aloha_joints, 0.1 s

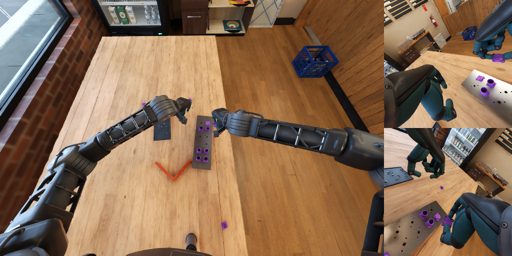R joints 92 40 -111 112 47 -51 68, 524 -75 107, 0 -1 -100, 92 39 0, 9, tips 18 30 107, 18 63 108, 7 44 67, -10 41 60. L joints 45 35 -55 107 35 -72 39, 558 82 112, 1 -6 -100, -95 32 -3, 17, tips 17 -25 106, 17 -70 108, 6 -44 74, -10 -40 66. Torso joints 310. Base. Head 7 65. Camera 220 7 692, 42 5 -91, 12 -99 0
[0.778, 0.610, -0.958, 1.866, 0.608, -1.249, 0.689, 0.18, 0.017, -0.025, 0.106, 0.017, -0.070, 0.108, 0.006, -0.044, 0.074, -0.010, -0.040, 0.066, 1.604, 0.701, -1.944, 1.958, 0.823, -0.898, 1.193, 0.09, 0.018, 0.030, 0.107, 0.018, 0.063, 0.108, 0.007, 0.044, 0.067, -0.010, 0.041, 0.060, 0.310, 0.000, 0.000, 0.000, 0.123, 1.135]

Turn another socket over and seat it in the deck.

[0.767, 0.563, -0.948, 1.802, 0.508, -1.276, 0.816, 0.18, 0.017, -0.024, 0.107, 0.017, -0.070, 0.108, 0.006, -0.044, 0.074, -0.010, -0.040, 0.066, 1.598, 0.684, -1.962, 1.889, 0.900, -0.756, 0.999, 0.06, 0.019, 0.032, 0.105, 0.019, 0.061, 0.107, 0.007, 0.044, 0.067, -0.010, 0.041, 0.060, 0.310, 0.000, 0.000, 0.000, 0.123, 1.135]
